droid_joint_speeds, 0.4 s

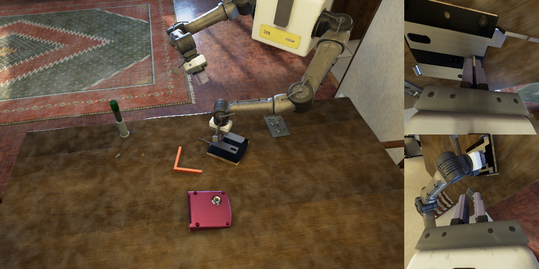R joints 55 44 -45 111 88 -78 -122, 514 -150 311, 14 63 -76, 0 -77 -64, 14. L joints 70 7 -95 67 74 -76 -108, 564 -15 70, 1 0 -100, 16 -99 0, 3. Torso joints 601. Base. Camera 1281 415 1095, -51 -38 -77, -59 81 -1

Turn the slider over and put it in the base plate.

[0.00, 0.00, 0.00, 0.00, 0.00, 0.00, 0.00, 0.85, -0.04, -0.02, -0.01, -0.06, -0.03, 0.04, -0.02, 1.00, 0.000, 0.000, 0.000, 0.000]
